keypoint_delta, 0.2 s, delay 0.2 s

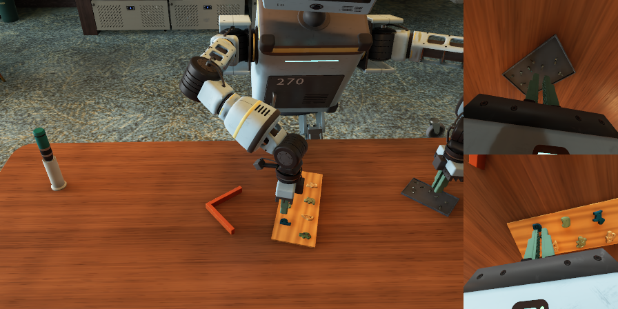R 149 835 794, 0 100 0, 24 0 97, 6. L 630 845 890, -9 100 0, -1 0 -100, 10. Base. Camera 893, 0 63 78, 100 0 0

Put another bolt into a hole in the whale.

R500499500501501506499501494 L501509500500500496500500505
